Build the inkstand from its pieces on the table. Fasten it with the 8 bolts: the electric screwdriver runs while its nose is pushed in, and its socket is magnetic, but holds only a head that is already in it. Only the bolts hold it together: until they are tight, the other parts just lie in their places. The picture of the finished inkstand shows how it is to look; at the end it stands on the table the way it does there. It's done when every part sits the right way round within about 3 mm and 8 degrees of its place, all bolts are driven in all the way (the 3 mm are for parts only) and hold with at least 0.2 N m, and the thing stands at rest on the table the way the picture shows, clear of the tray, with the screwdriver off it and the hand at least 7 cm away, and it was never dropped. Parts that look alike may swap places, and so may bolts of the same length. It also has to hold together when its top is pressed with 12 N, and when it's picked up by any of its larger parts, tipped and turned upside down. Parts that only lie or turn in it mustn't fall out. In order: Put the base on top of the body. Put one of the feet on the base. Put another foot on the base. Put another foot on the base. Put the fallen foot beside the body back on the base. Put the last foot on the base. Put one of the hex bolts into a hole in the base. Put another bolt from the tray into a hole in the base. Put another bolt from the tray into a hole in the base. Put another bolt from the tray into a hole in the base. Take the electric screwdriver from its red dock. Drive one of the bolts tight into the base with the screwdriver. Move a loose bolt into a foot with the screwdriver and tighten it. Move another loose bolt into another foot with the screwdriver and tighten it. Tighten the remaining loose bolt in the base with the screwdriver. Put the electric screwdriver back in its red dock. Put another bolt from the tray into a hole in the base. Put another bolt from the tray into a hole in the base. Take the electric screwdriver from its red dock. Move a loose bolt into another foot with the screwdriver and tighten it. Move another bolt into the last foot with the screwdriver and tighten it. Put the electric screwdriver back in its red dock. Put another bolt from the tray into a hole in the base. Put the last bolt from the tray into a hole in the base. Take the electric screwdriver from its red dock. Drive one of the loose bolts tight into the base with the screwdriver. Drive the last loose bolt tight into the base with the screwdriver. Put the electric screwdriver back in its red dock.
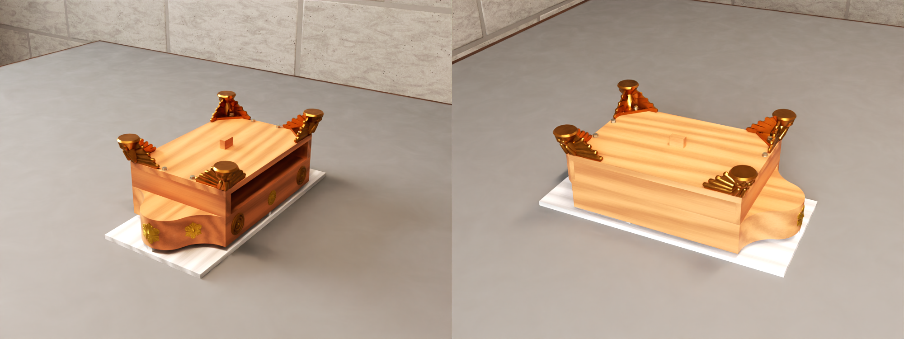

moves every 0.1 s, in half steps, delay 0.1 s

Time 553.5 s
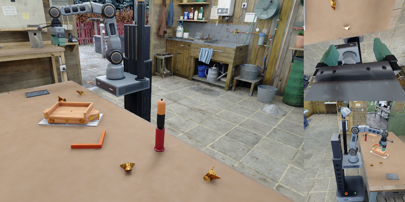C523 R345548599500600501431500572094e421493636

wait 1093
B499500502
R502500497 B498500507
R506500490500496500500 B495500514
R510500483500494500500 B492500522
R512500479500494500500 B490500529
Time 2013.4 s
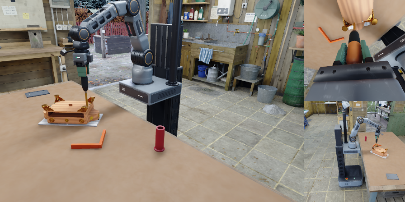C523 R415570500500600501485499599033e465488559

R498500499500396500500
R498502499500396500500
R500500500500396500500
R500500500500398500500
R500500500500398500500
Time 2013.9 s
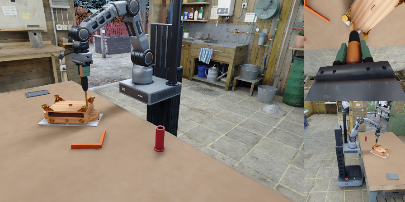C523 R415570499500600501412499547033e465488559

R498500499500398500500
R500500500500396500500
R500500500500396500500
R500500500499396502500
R498500499500398500500
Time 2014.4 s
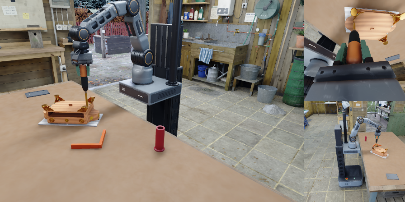C523 R415570499500600501409500458033e465488559

R498500499500398500500
R500500500498398499500
R500500500497398501500
R501500498500396500500
R501498498500396500500
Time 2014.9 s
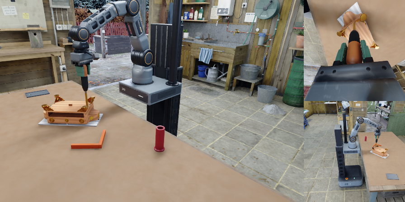C523 R415570499500600501479501402033e465488559

R501500498500398500500
R500500500498410499500
R500500500498430499500
R500500500498458499500
hold
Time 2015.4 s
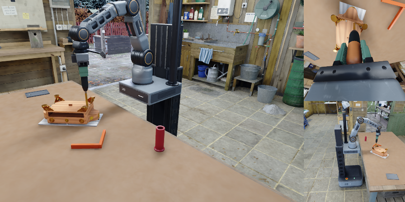C523 R415570499500600501547501412033e465488559

R501500498500496500500
hold
hold
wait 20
R500496500
R500492500
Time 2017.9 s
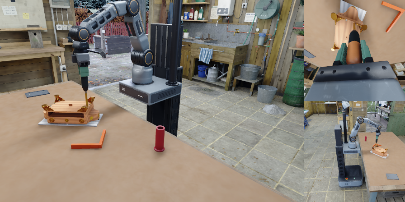C523 R415570499500600501548501412033e465488559

R500482500
R499474502498502499500
R499472509498504499500
R496476519500506500500
R493482531500510500500
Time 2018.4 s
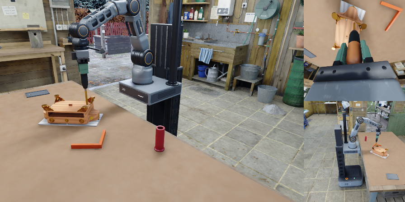C523 R415566500500600500546500411033e467487561

R492490540500516500500
R492498549500518500500
R491500550500520500500
R493500547500518500500
R497500540500516500500
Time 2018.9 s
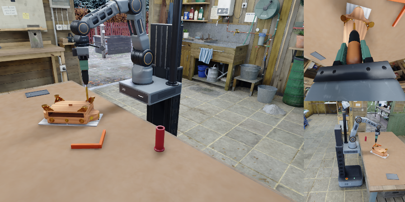C523 R412564511500600500533500406033e469485568

R502502532502510501500
R504504524502506501500
R506502513500504500500
R506500506
hold
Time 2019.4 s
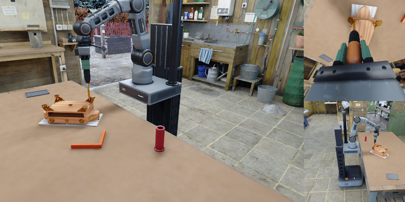C523 R413566518500600500526500403033e472484571

hold
hold
hold
hold
hold
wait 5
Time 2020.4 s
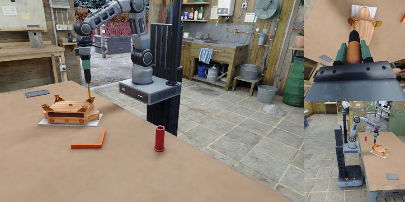C523 R413566518500600500526500403033e472484571

hold
hold
hold
hold
hold
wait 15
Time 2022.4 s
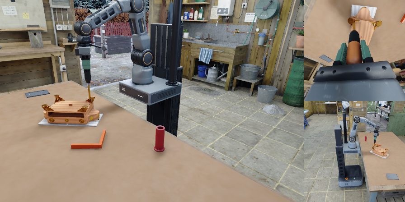C523 R413566518500600500526500403033e472484571

hold
hold
hold
hold
hold
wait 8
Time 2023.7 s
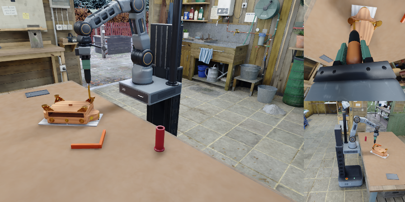C523 R413566518500600500526500403033e472484571

hold
hold
hold
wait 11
R501502503
R501504505
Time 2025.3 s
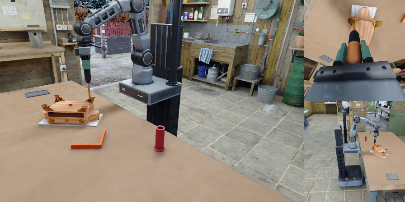C523 R413566518500600500526500403033e472484571

R501506505
R501504503
hold
R502498501
hold
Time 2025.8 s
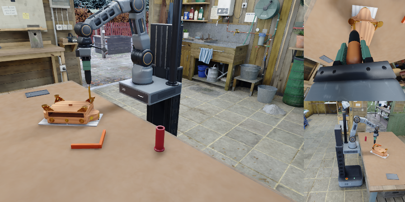C523 R414567518500600500526500403033e472484571

hold
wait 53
R500500500
R500502500
R500506500
R500506500
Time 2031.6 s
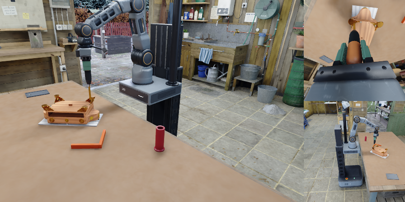C523 R414568519500600500526500403033e471484571

R500506500
R500506500
R500504500
R500502500
R500502500
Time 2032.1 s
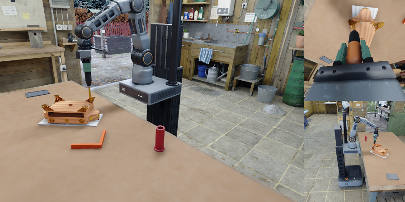C523 R414570518500600500526500403033e471484570

R500504500
R500498500
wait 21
R500502500
R500506500
R500510500
hold
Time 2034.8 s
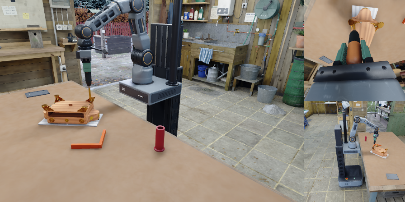C523 R414570518500600500526500403033e471484570

hold
R500506500
R500508500
hold
hold
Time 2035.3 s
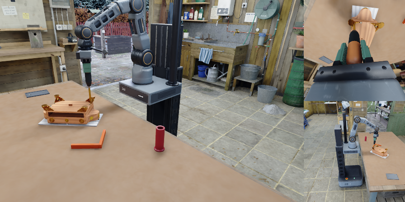C523 R414570518500600500526500403033e471484570

hold
R500508500
hold
hold
hold
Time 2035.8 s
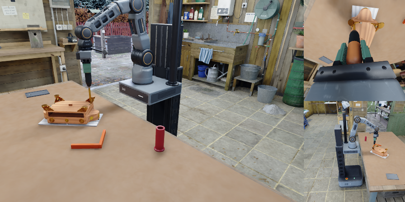C523 R414571518500600500526500403033e470484570

R500508500
hold
hold
R500508500
hold
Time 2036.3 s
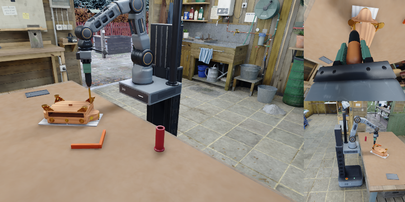C523 R414571518500600500526500403033e470484570

hold
R500508500
hold
hold
R500508500
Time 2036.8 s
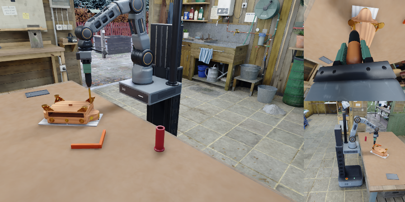C523 R414571518500600500526500403033e470485570

hold
hold
R500508500
hold
hold
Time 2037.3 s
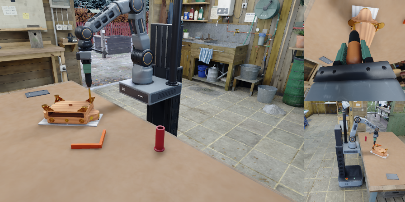C523 R414571519500600500526500403033e470485570

R500508500
hold
R500508500
hold
R500510500
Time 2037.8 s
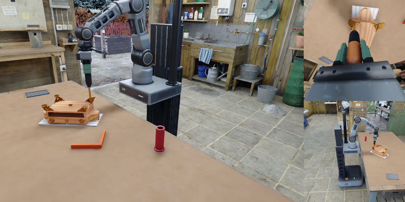C523 R414571519500600500526500403033e470485570

hold
R500508500
hold
hold
hold
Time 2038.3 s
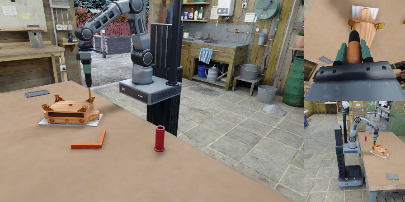C523 R414572519500600500526500403033e470485569

R500508500
hold
hold
R500508500
hold
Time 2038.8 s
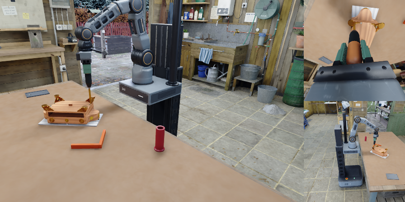C523 R414572519500600500526500403033e470485569

hold
R500510500
hold
R500508500
hold
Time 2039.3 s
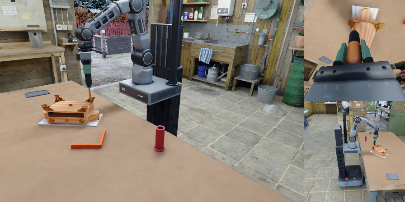C523 R414572519500600500526500403033e470485569

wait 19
R500506500
R500502500500496500500
R500498500500492500500
R500496500500492500500
R500494500500494500500
R500490500
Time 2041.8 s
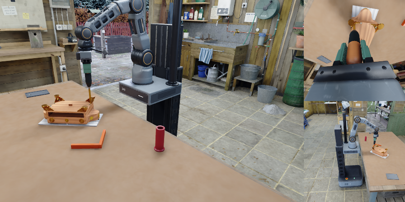C523 R414571519500600500530500405033e471485570

R500488500
R500488500
hold
hold
hold
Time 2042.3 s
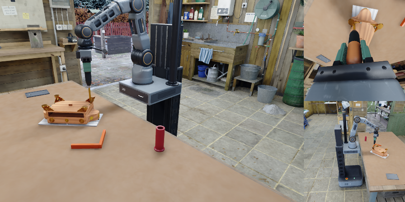C523 R414569518500600500531500405033e471484570

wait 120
R500496500
R498494499
R495490497
R492484498500502500500
R487478494500512500500
R484476492500524500500
